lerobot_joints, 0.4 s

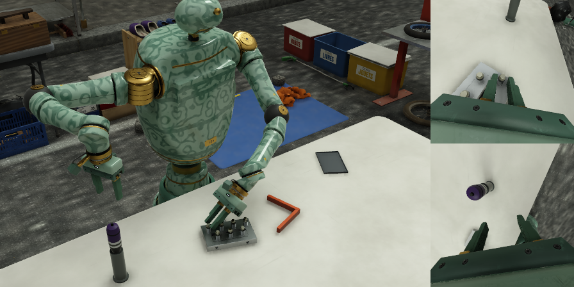R joints 87 112 -75 120 134 -109 -63, 276 -516 260, 3 5 -100, -96 -28 -4, 62. L joints 62 -7 -87 61 104 -46 143, 407 -238 52, -14 -76 -64, -98 17 1, 21. Torso joints 312. Base. Camera 1303 -1056 1132, -62 58 -54, 69 72 -1
{"right_j1.pos": 86.9, "right_j2.pos": 112.4, "right_j3.pos": -75.2, "right_j4.pos": 120.2, "right_j5.pos": 133.6, "right_j6.pos": -108.8, "right_j7.pos": -63.1, "right_grip.pos": 56, "left_j1.pos": 62.4, "left_j2.pos": -6.9, "left_j3.pos": -87.1, "left_j4.pos": 61.4, "left_j5.pos": 104.2, "left_j6.pos": -46.0, "left_j7.pos": 142.5, "left_grip.pos": 19, "t1.pos": 311.9, "forward.pos": 0.0, "left.pos": 0.0, "turn_left.pos": 0.0}

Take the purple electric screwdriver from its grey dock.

{"right_j1.pos": 85.2, "right_j2.pos": 110.6, "right_j3.pos": -73.0, "right_j4.pos": 103.1, "right_j5.pos": 144.0, "right_j6.pos": -109.0, "right_j7.pos": -51.0, "right_grip.pos": 56, "left_j1.pos": 66.8, "left_j2.pos": -2.0, "left_j3.pos": -87.5, "left_j4.pos": 71.2, "left_j5.pos": 103.6, "left_j6.pos": -47.6, "left_j7.pos": 150.0, "left_grip.pos": 29, "t1.pos": 314.7, "forward.pos": 0.0, "left.pos": 0.0, "turn_left.pos": 0.0}
